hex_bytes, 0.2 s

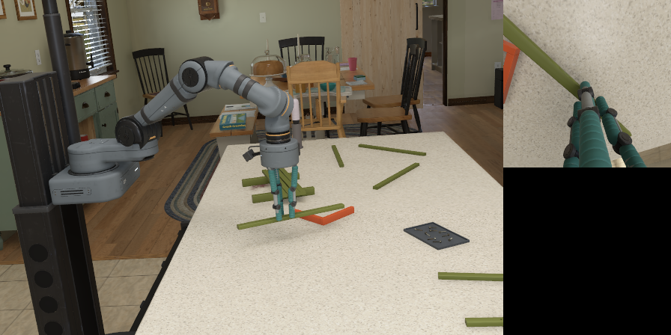R 40 553 1500, 0 100 0, 33 0 -94, 27. Base. Camera 631, -2 27 96, 100 8 0

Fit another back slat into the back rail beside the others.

9156417C87F180F64CFF6800800800
